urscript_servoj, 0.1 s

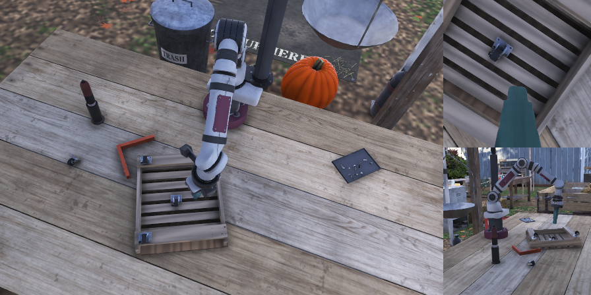R joints -12 38 90 -29 69 -55, 418 50 121, -8 -17 -98, -80 59 -4, 0. Camera 806 200 986, -54 -13 -83, -33 94 7
servoj([-0.2053, 0.6582, 1.5780, -0.5080, 1.2036, -0.9560])
rq_move(255)

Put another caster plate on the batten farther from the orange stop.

servoj([-0.1700, 0.6853, 1.5564, -0.4985, 1.2106, -0.8837])
rq_move(204)
